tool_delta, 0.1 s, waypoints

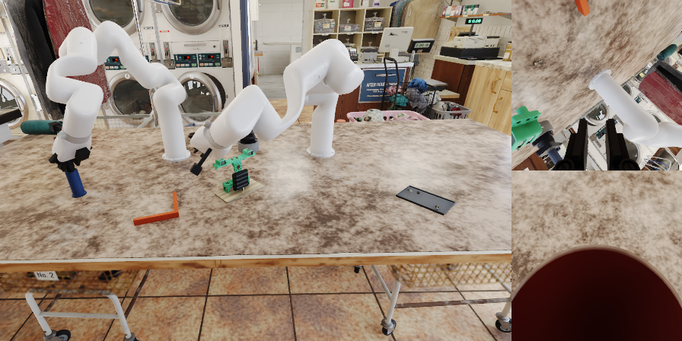R -645 393 886, -57 76 32, 50 1 86, 41. L -178 337 829, -50 53 69, -77 -63 -7, 17. Camera 525, -1 45 89, 100 3 0

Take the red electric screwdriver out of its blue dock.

R500500500500500500459 L507505525524512538500
